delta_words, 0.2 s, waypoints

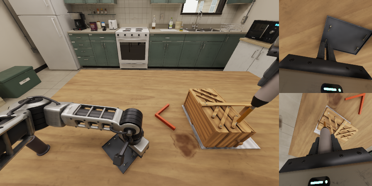R 357 148 221, 9 99 9, -69 0 72, 35. L -23 460 180, 0 100 0, -78 0 63, 7. Base. Camera 486, 0 62 78, 100 0 0

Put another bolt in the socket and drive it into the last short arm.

R down 3 close 10 L left 2 down 3 near 2 cw 2 open 1 B500500500
